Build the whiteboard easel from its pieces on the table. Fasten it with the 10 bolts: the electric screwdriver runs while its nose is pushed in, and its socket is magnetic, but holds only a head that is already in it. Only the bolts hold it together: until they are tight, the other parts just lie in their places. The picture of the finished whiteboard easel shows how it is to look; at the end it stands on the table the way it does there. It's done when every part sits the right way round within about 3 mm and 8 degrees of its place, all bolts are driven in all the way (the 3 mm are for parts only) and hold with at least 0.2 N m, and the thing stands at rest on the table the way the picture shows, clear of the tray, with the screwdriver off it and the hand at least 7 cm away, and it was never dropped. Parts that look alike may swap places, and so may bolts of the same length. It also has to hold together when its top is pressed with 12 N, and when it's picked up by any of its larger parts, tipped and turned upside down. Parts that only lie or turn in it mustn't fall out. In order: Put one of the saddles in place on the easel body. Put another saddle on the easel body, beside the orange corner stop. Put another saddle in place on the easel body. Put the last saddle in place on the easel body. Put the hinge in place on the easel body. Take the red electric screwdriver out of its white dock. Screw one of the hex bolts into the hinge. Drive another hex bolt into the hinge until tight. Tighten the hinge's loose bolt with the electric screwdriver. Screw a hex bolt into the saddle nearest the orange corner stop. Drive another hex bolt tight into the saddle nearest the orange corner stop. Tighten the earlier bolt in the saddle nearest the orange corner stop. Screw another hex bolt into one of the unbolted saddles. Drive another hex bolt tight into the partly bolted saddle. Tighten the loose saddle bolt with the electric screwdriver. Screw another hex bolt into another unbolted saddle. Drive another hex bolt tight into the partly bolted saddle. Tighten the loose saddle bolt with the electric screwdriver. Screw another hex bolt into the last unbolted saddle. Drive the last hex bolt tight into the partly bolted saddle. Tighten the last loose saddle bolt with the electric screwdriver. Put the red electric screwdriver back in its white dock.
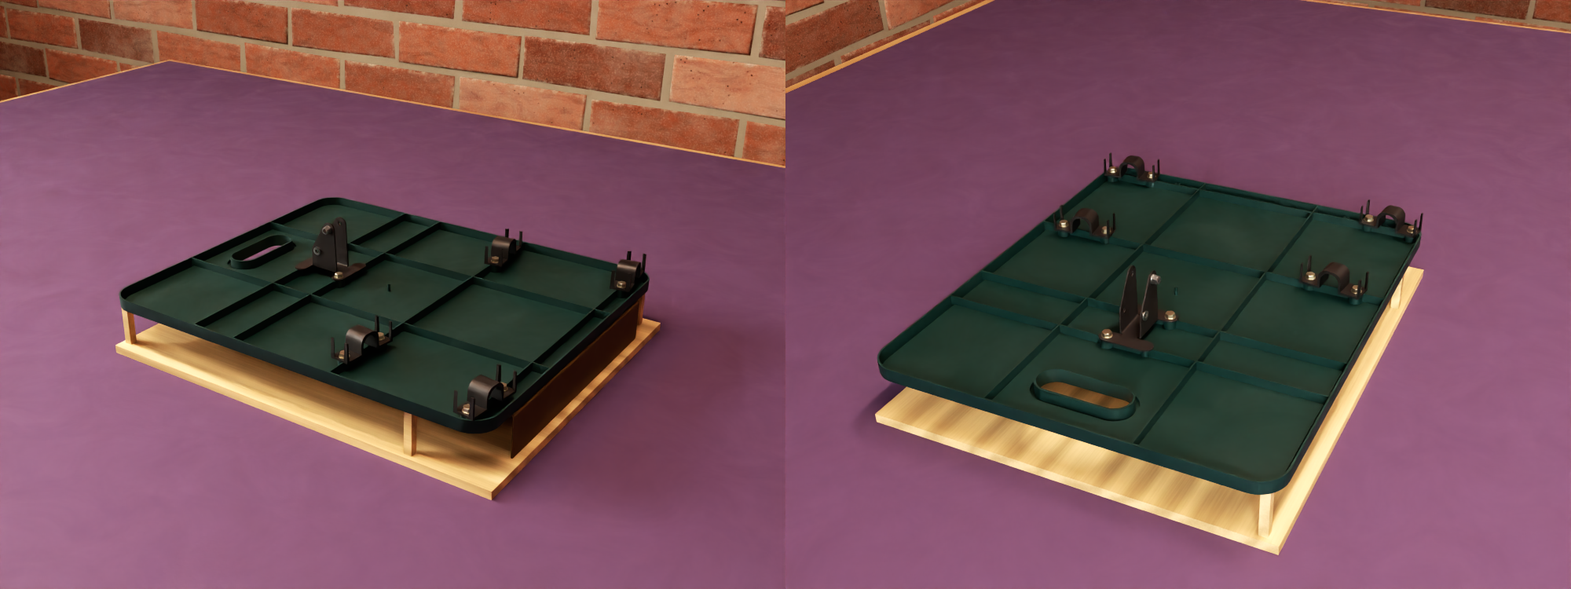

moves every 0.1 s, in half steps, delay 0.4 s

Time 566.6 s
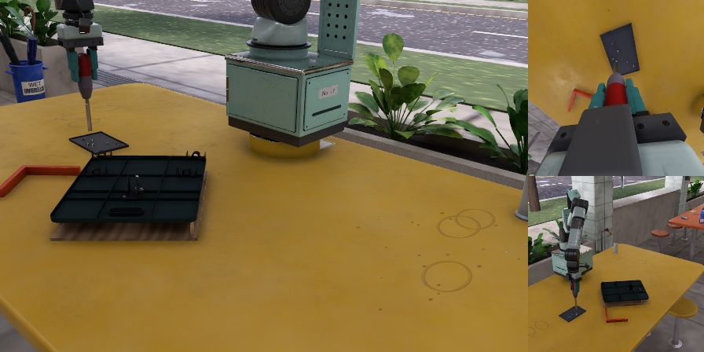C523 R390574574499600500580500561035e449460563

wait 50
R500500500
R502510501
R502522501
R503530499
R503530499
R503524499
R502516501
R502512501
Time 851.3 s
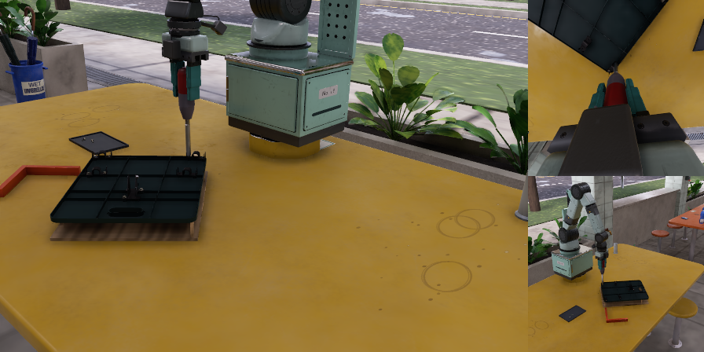C523 R459572529499600499424500565035e481441561

R500506500
hold
hold
R500500500
R500498500
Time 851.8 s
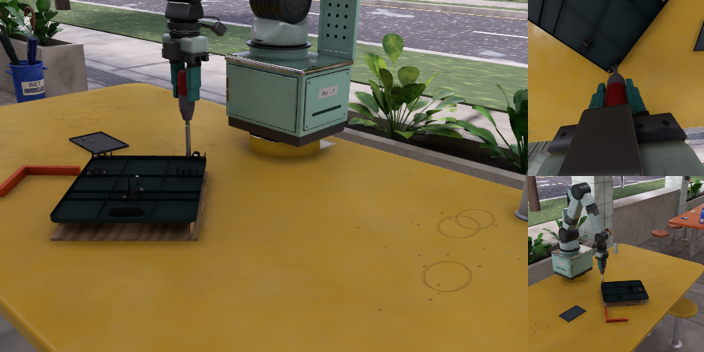C523 R460572529499600499424500565035e480441560

hold
hold
hold
hold
Re504500493
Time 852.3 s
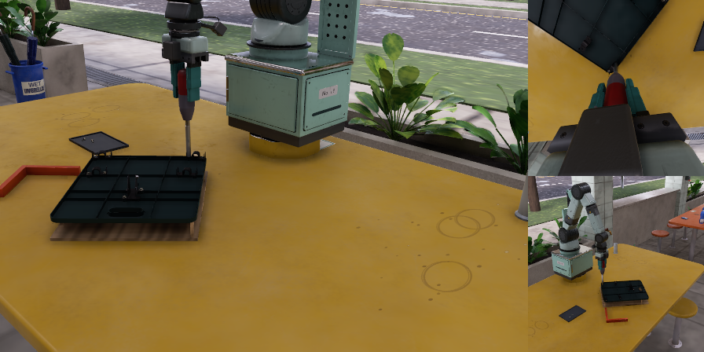C523 R460572529499600499424500565035e481441560

hold
hold
hold
hold
hold
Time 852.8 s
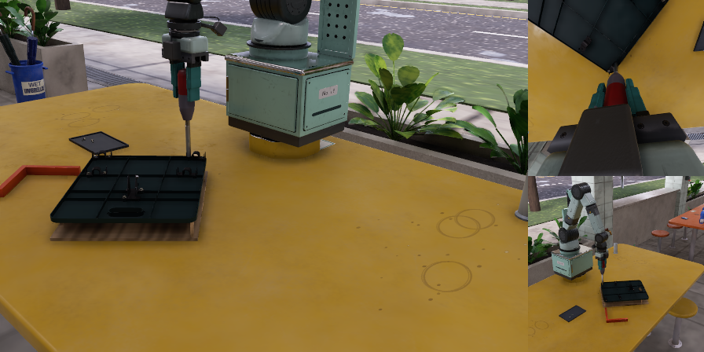C523 R459572529500600499424500565035e481441560

hold
hold
hold
hold
R500502500
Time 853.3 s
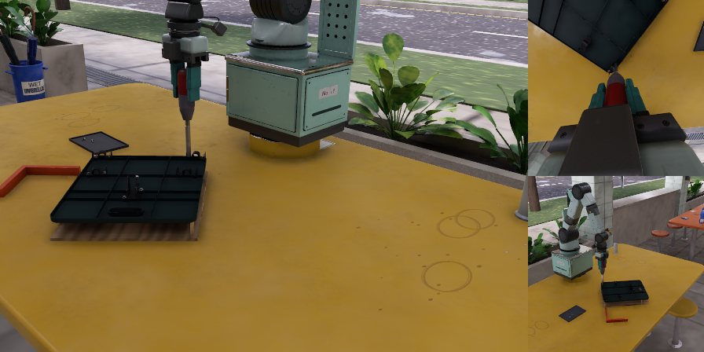C523 R460572529499600499424500565035e481441560

R500504500
R500506500
R500506500
R500506500
R500506500
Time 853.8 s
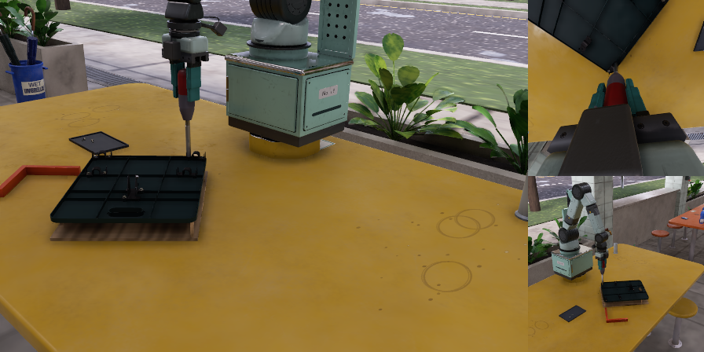C523 R460572529499600499424500565035e481441560

hold
hold
R499506502
hold
hold
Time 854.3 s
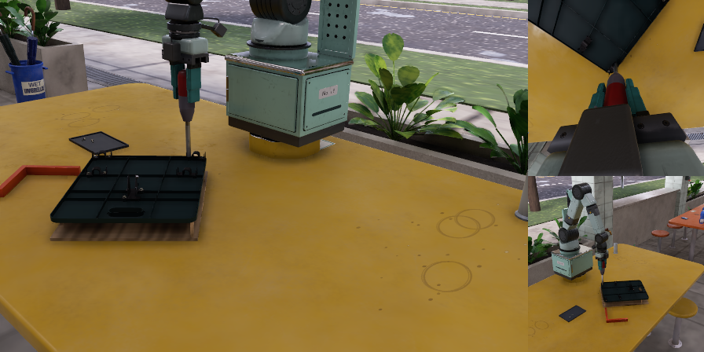C523 R460573529499600499424500565035e481441559

hold
R500506500
hold
R500506500
hold
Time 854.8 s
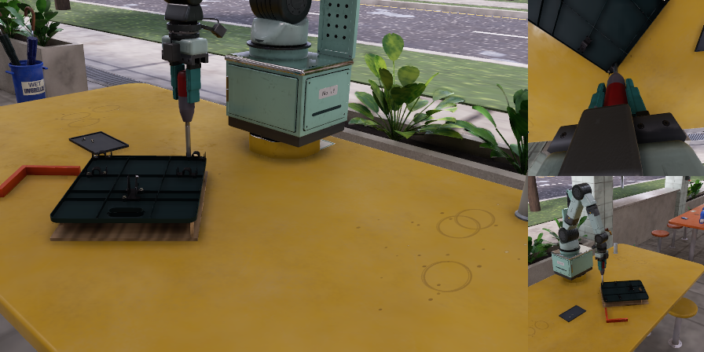C523 R459573529500600499424500565035e481441559

hold
R500506500
hold
hold
hold
